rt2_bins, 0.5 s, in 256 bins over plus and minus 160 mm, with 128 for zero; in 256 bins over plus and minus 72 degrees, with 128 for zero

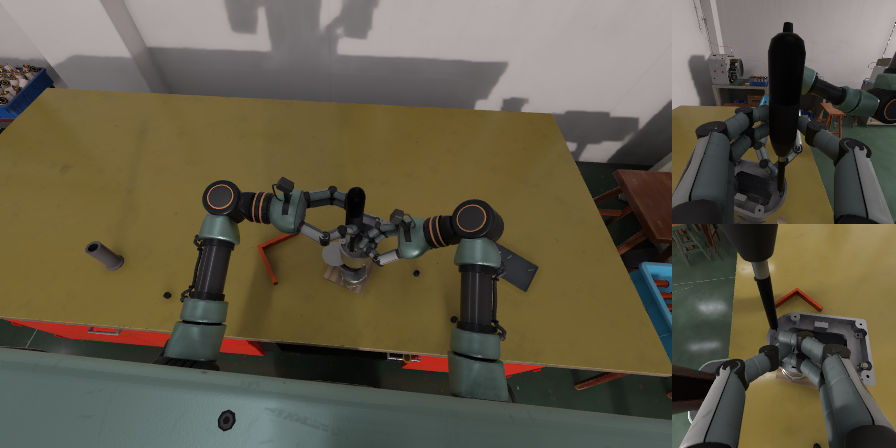R 440 -31 215, 7 76 -64, 100 -9 0, 0, tips 0 0 141, 12 2 144, -12 2 144. L 431 10 337, -3 -100 -3, -100 3 -1, 26, tips 0 21 145, 12 -22 146, -12 -22 146. Base. Camera 123 7 799, 54 5 -84, 10 -100 0

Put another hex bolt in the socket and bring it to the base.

0 128 128 128 128 128 128 255 128 128 128 128 128 128 128 128 128 128 128 128 128 128 128 233 128 128 128 128 128 128 128 128 128 128 128 128
